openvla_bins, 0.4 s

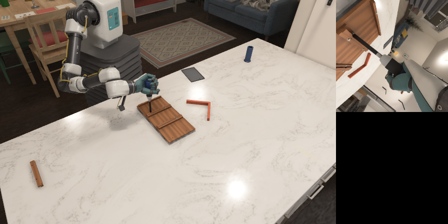R -28 -110 1092, 99 15 4, 5 -54 84, 0, tips 36 65 102, 20 36 71, 6 35 71, -9 30 67, -24 37 54. Base. Camera 832, -1 -74 -67

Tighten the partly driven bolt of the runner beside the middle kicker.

128 130 130 128 128 128 0 128 128 128 128 128 128 128 128 128 128 128 128 128 128 128 128 128 128
